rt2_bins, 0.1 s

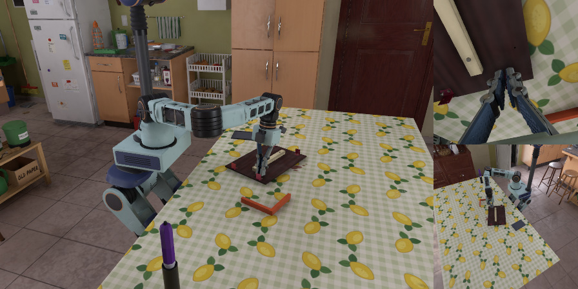R 439 78 40, -7 -15 -99, 91 -42 -1, 5. Base. Camera 677 -1083 726, -31 85 -43, 94 33 -3

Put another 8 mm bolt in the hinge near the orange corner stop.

0 128 127 126 128 128 128 255 128 128 128
